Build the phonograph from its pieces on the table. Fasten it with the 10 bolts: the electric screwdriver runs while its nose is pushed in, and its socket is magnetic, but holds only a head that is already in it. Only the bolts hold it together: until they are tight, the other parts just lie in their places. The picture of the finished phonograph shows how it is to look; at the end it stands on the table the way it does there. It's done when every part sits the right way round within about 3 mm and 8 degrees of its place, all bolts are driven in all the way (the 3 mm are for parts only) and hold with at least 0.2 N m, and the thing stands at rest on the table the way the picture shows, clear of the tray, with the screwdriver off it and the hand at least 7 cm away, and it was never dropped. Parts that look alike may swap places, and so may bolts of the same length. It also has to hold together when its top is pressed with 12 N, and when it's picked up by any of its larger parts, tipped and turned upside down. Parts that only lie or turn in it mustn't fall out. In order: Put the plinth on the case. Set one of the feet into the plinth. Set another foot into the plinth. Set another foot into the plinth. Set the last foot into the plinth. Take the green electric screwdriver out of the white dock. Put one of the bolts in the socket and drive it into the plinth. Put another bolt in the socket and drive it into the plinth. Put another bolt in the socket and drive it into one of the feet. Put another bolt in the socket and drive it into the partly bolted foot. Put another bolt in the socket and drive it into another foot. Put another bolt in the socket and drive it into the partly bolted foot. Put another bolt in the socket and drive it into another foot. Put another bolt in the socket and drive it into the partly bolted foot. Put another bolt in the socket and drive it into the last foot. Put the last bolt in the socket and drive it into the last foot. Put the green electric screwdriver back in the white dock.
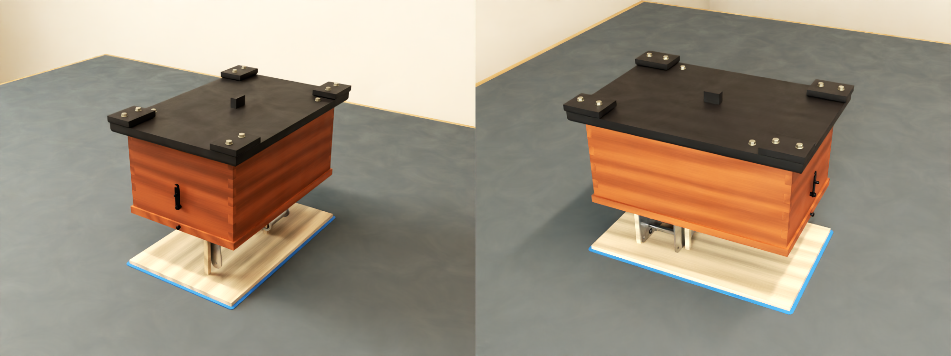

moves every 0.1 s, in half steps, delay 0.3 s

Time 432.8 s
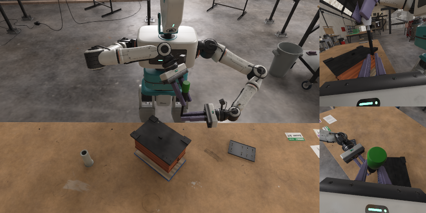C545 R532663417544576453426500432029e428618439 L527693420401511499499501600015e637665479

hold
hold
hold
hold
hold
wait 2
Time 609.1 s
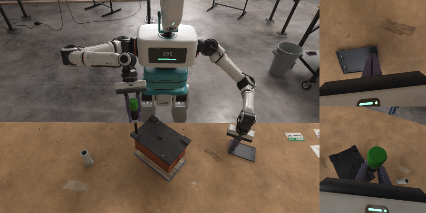C545 R473665389513576436402500480029e394626456 L607746405501600500408501538002e628683478

R500504500
hold
hold
hold
hold
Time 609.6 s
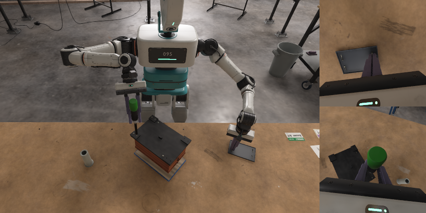C545 R473666389513576436402500480029e394627456 L607746405501600500408501538002e628683478

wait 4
R502500501
R502502501 L500502500
R502504501 L499494502
R500506500 L491478501500504506500
R499508502 L480462504498508512500
R499510502 L460454508495518522500
R499510502 L437450513494526532500e508498515
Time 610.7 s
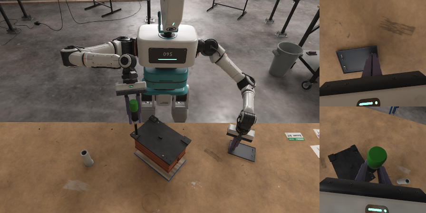C545 R473667389513576436402500480029e394627456 L606745406500600500408500539002e628683478

R501508503 L419448516492534544500
R500512500 L408448519490538549500
L403448519487540553500
L403448521483538553500
R502508501 L405446520478536554500e491530522
